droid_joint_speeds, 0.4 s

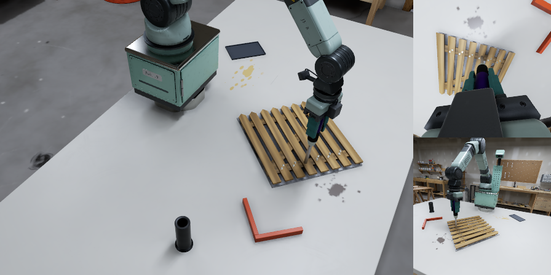R joints 3 46 -5 91 5 43 7, 531 -86 169, 0 0 -100, -29 -96 0, 29. Camera 681 -920 958, -36 59 -72, 85 52 0

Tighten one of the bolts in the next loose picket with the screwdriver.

[0.00, -0.02, 0.00, -0.01, 0.00, 0.02, 0.00, 1.00]
